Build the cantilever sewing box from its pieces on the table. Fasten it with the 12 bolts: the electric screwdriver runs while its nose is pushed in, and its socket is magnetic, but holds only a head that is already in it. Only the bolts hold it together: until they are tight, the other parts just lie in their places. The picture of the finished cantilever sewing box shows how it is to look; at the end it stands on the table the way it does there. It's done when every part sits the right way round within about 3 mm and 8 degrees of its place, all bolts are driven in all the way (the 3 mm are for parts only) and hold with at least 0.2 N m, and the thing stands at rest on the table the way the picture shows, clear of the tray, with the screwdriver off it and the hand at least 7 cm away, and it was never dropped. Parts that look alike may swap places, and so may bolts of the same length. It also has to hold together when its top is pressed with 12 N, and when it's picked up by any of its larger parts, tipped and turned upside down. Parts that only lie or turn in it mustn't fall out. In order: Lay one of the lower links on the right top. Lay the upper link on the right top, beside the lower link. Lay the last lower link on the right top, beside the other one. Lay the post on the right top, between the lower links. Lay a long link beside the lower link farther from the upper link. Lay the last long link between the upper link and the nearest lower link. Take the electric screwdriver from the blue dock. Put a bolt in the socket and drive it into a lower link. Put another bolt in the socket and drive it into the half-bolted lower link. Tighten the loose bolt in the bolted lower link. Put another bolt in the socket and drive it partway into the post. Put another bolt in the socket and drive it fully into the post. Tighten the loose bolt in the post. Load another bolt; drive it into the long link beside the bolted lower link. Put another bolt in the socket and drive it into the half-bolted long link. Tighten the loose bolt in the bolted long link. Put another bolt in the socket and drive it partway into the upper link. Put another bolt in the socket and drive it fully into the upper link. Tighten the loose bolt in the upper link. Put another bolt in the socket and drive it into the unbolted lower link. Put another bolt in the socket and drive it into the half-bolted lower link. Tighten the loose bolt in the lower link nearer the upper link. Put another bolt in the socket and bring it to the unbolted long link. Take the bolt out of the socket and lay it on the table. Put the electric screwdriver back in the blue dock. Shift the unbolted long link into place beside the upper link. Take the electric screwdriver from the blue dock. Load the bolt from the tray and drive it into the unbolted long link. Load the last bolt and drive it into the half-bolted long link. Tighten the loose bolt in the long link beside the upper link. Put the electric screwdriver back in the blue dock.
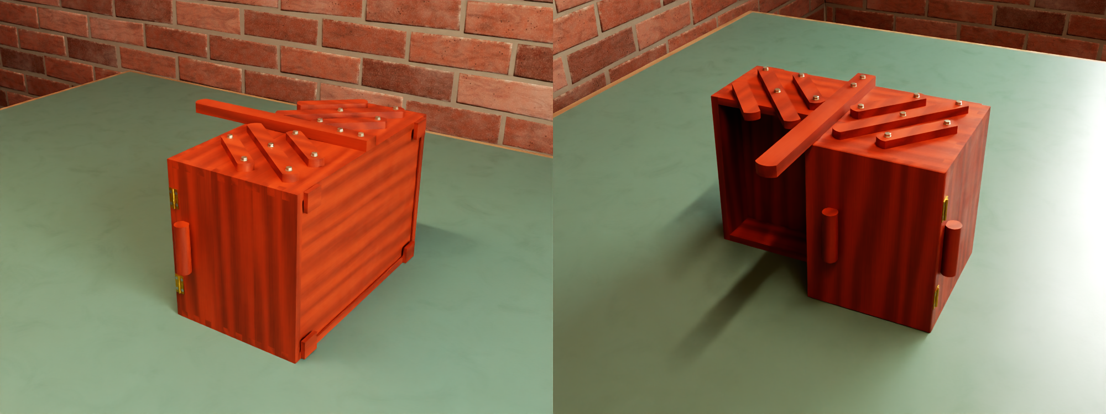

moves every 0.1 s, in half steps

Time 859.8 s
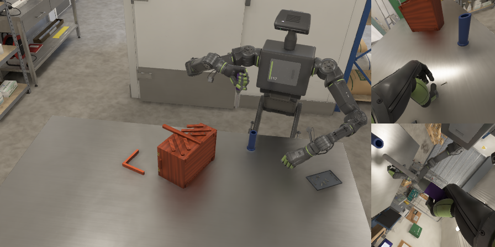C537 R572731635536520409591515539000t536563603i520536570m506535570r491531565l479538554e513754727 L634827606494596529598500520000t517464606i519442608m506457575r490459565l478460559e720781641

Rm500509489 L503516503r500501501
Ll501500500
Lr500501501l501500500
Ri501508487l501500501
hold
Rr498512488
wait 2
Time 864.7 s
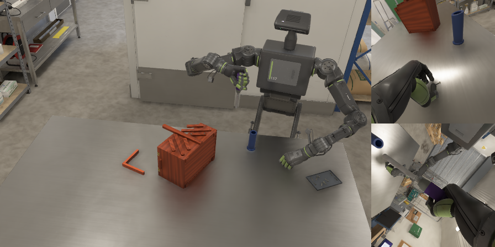C537 R572731635536520409591515539000t536563603i520536570m505535570r491531565l479538555e513754727 L634832611492595529598503517000t517465606i519442608m506457575r490460566l479461559e722784643

L502506509
Rm501509489r500512487 L501506507
L499506506498500501500
L500506503
Ri502508486 L501506502
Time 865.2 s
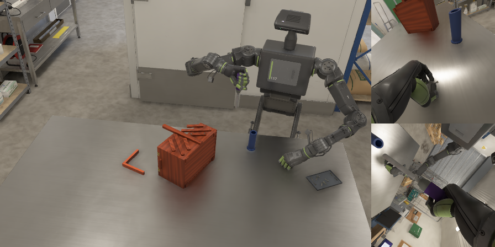C537 R572731635536520409591515539000t536563603i520536570m506535570r492531565l479538554e513754727 L634834612491596528599505516000t517465606i519442608m506457575r490460566l479461559e722785645

L501504502
L501504502
Rm500509489r498511487 L501504502
L501502502
Ri501508487 L501498502
Rm499509489
Lt500500501
hold
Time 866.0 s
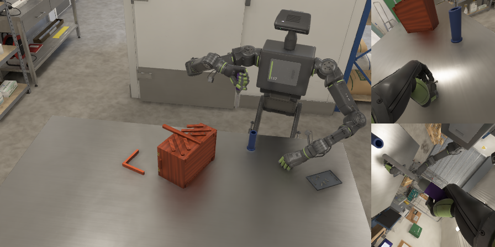C537 R572731635536520409591515539000t536563603i520536570m505535570r491531565l479538554e513754727 L633835612491596528599505516000t517464606i519442608m506457575r490460566l479461559e722786645

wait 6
L501500502
L503502503t500498500i500502500
Rm500509489 L503504503502500499500t500499499i500502499m500500499
Lt501496498i501504498m500500497r500500498l500500498
Lt501494497i501506497r500500497
Li501506497m500500497l501500497
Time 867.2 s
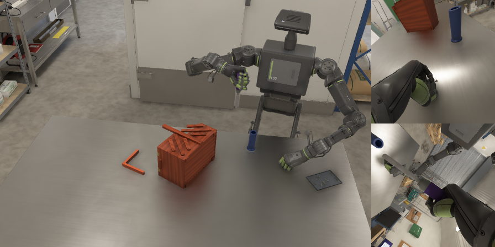C537 R572731635536520409591515539000t536563603i520536570m505535570r491531565l479538554e513755727 L634835612492595529599504516000t518461604i519446606m506457572r490460564l479461558e722786645

Lt501493497i501507497m500500497r500500497
Lt501491495i502508495m500500497r500500497l501499498
Rr499512488 Li502508495m500500497l500500498
Lt501489495i501510495m500500497r500500497l500500498
Rm501509489 Lm500500497l500500498
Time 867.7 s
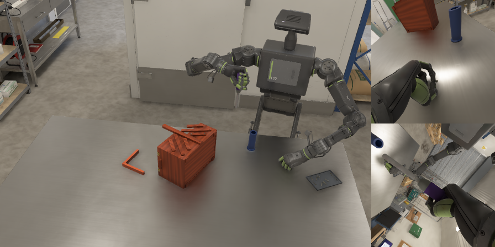C537 R572731635536520409591515539000t536563603i520536570m505535570r491531565l479538554e513754727 L634835612492595529599504517000t518460604i523448606m506457568r490460560l479460555e722786645

Lt501491495i497507496m500500497r500499497l500499498
Lt502494497i499505497l500499498
Lt502497498i500503498m500499499
Lt502497499i501503499m500499501r500499501l500500501
Rr499511487 Li500503498m500500502
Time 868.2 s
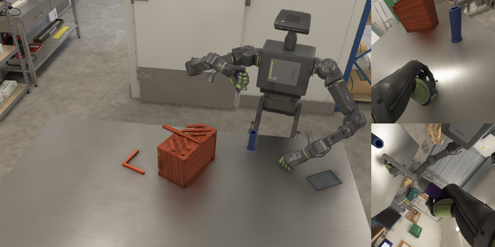C537 R572731635536520409591515539000t536563603i520536570m506535570r491531565l479538555e513755727 L634835612492595528599504517000t518460605i520447607m506456565r490459558l479459552e722786645

Rm500509489 Lt501496498i500504498
Lt501494497i500505497m500500501
Li501506497
Rm499509489 Lt501493497
Li501507496
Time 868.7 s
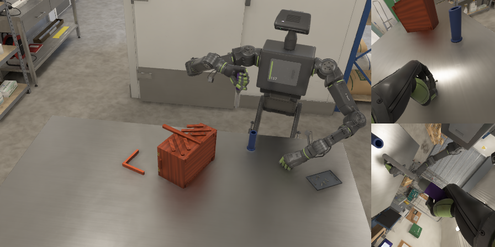C537 R572731635536520409591515539000t536563603i520536570m505535570r491531565l479538555e513754727 L634835612492595528599504516000t518459605i519447607m506456566r490458559l478459554e722786645

Lt502492496i502508496m500500499r500500499l500500499
Lt502491495i502508495r500499499
Li502509495
Lt501490494i499509494m500499499r500499499
Li499510494m500499498l500499499
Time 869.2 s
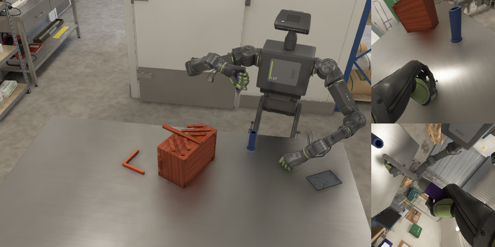C537 R572731635536520409591515539000t536563603i520536570m505535570r491531565l479538555e513754727 L634835612491595529599504516000t518459605i520447607m506456565r490458558l478459553e722786645

Lt502489493r500500499
Lt503488493i502511493r499500498
Rl500501500 Lm500500499l501500499
Rm500509489 Li502511493
Lr500499499
Rl501500500
hold
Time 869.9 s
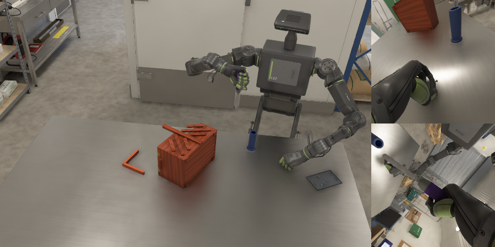C537 R572731635536520409591515539000t536563603i520536570m505535570r491531565l479538554e513754727 L634835612492595528599504516000t518459605i519447607m506455563r490457556l478459551e722786645

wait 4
Rl501499500
Rm501509489
Rr499511486
hold
hold
hold
Ri501509487m500509489
R507498499 L501498502
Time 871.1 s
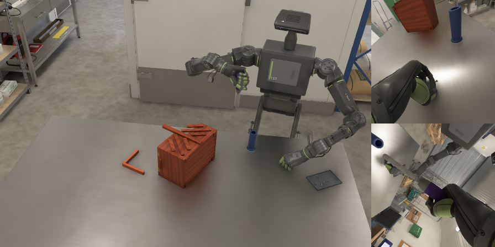C537 R572731635536520409591515539000t536563603i520536570m506535570r491531565l479538554e513754727 L634835612492595528599504516000t518459605i519447607m506455563r490457556l478459551e722786645

R515498493 L501496502
R527498483502500499500r499512487 L501490502
R536498475502500496500 L501482502
R547498469502500496500 L503468500501496504500
R554498465502500496500m499509489l501501500 L503452500505488506500
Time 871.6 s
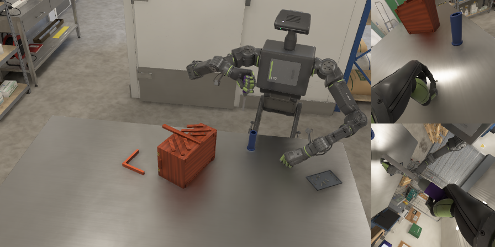C537 R580732629536520409591512539000t536563603i520536570m506535570r491531565l479538554e515755719 L634831612490595529598505518000t518459605i519447607m506455563r490457556l478459551e723785644

R558500463501500494500 L504450499511480507500
R559500462 L503460497516470510500
R558502463502500496500 L504472499519466513500
R556500461501500494500 L504478499519464513500
R556500461501502494500 L504480499519464513500
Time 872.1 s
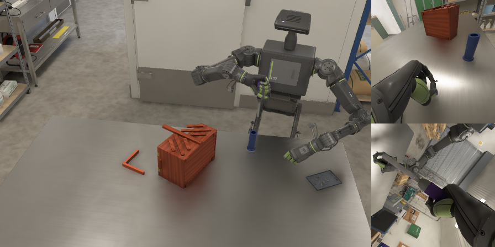C537 R597732617537518409592507539000t536563603i520536570m505535570r491531565l479538554e522756705 L634821611470588537587509548000t518459605i519447607m506455563r490457556l478459551e730784648

R558500463 L506482501519464513500
R558502463502500496500m500509489 L506482501519464513500
R558502463501500494500 L504482502520464515500
R556500461501500494500 L503484500520464515500
R555500463501500494500r499512488 L501484502520464515500
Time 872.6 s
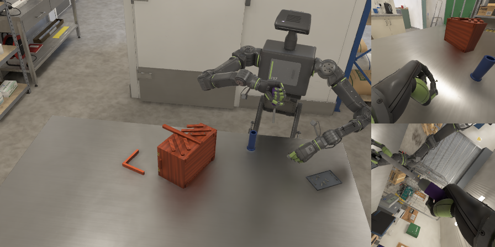C537 R612733605538517409592503539000t536563603i520536570m505535570r491531565l479538554e530755692 L634817611446575539565508576000t518459605i519447607m506455563r490457556l478459551e737784653

R555502463502500496500 L504484502520466517500
R555502463501500494500 L504484502519468520500e525498521
R553510464501500494500 L504486502521470522500
R549522468502500493500i502509488l501500501 L503488503522472523500
R538538477502500493500 L503490503520474527500
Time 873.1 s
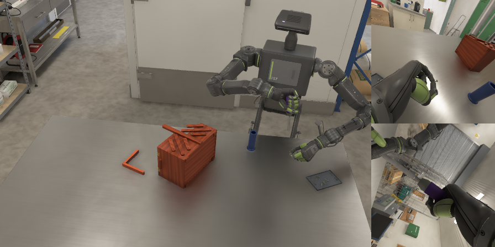C537 R627738594539516409592497539000t536563603i520536570m505535570r491531565l479538555e542757681 L634812611423555533540501592000t518459605i519447607m506455563r490457556l478459551e744784659

R524554485502500493500m501509489 L503492503521478532500
R511562494499502493500 L503492503518482534500
R504566502499500493500 L501492502517484536500
R502558506501500494500r498511487 L501494502517486536500
R501546504502500496500l501499500 L501494502518486537500
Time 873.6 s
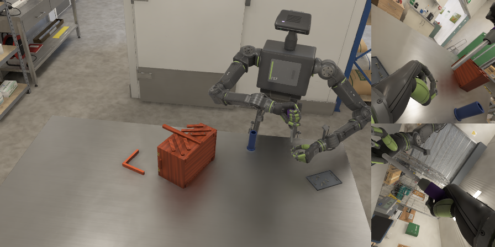C537 R630753593540514409592492539000t536563603i520536570m506535570r491531565l479538555e546770683 L635810610407525527526496596000t518459605i519447607m506455563r490457556l478459551e744793669

R501532504i501508487m500509489 L500492503517486536500
R500516503502500499500 L498486501511488529500
R501506504 L498484501508492519500
R501504504 L497484503
R501502502m499509489 L497486503
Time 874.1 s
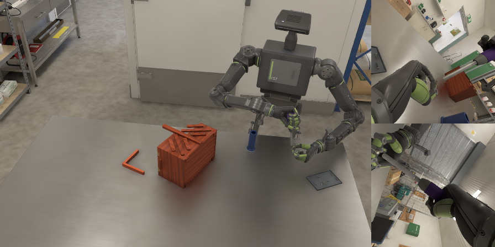C537 R630759593540514409592491539000t536563603i520536570m506535570r491531565l479538555e547774684 L634806610402501519519491598000t518459605i519447607m506455563r490457556l478459551e738803679

R501502502l501500500 L496490501
hold
Lt501489493
L498496504
Rr499511487l501501500
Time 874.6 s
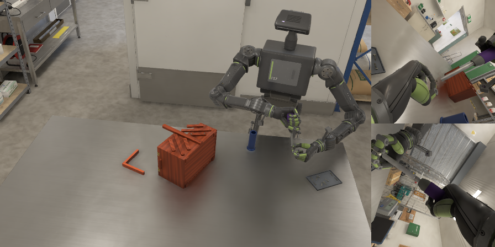C537 R631760593540514409592491539000t536563603i520536570m505535570r491531565l479538555e547774684 L634805610402501519519491598000t518459605i519447607m506455563r490457556l478459551e739802678

Rm500509489
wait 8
Rm501509489
hold
Rr500511487
hold
hold
Rm500509489
hold
Rr499511487
hold
hold
Rm499509489r498511487l501500500
hold
hold
hold
hold
Rl501499500
hold
Rm500509489
hold
hold
hold
Rl501500500
hold
hold
Rr499512487
Rl500501500
hold
Rm501509489
hold
hold
hold
Rm500509489
hold
Rl501499500
hold
hold
hold
Ri502508487
hold
hold
Rm499509489
hold
hold
Rl500501500
Ri501508487
Rm500509489
hold
hold
hold
hold
Rl501499499
hold
hold
hold
hold
hold
Rl501500500
hold
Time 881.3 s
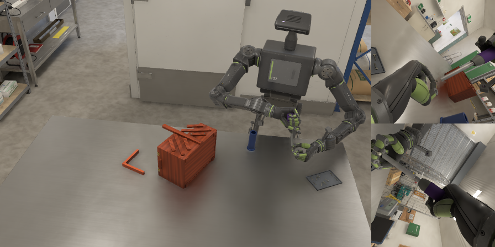C537 R631760593540514409592491539000t536563603i520536570m505535570r491531565l479538554e547774684 L634805610402501519519491598000t518459605i519447607m506455563r490457556l478459551e739802678

L500492503497500500500
Rm501509489 L499486506492502499500
Rl501501501 L499486506
L497488505
Rm500509489
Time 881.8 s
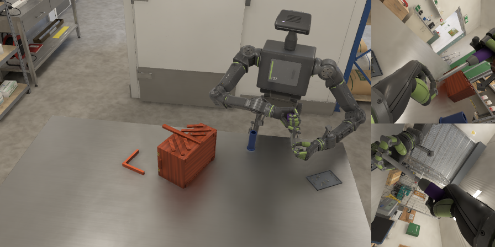C537 R631760593540514409592491539000t536563603i520536570m506535570r491531565l479538555e547774684 L634803610402502520520494598000t518459605i519447607m506455563r490457556l478459551e739802678

L500494503499500498500
L500496503
L497494503
L497492503
L497492503
